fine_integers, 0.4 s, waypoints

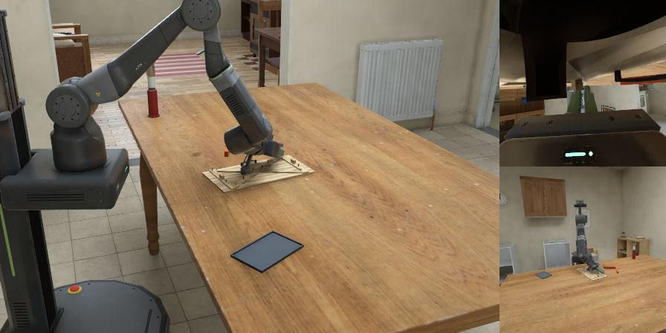R 640 174 791, 57 69 -45, -78 63 -2, 6. Base. Camera 490 -1420 1420, 3 92 -39, 100 -3 0
64047,17411,79140,-9065,18696,5340,616,0,0,0

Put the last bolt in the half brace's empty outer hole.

64087,17380,79012,-9062,18691,5339,12,8,-8,0
